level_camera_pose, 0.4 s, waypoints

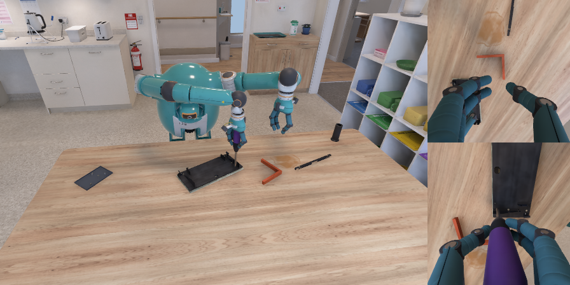R 109 663 998, 3 100 8, -61 -4 79, 23, tips 0 -20 144, 12 19 146, -12 22 146. L 294 563 969, 0 100 0, 53 0 -85, 24, tips 0 21 145, 12 -20 147, -12 -20 147. Base. Camera 1586, 0 55 84, 100 0 0
R527666500503600508439496579023t500500500i500500500m500500500 L573641492500600500553500415024t500500500i500500500m500500500 B500500500

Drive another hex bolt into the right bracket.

R527666500503600508439496579009t500527487i500480491m500475489 Lt500501500m500499500
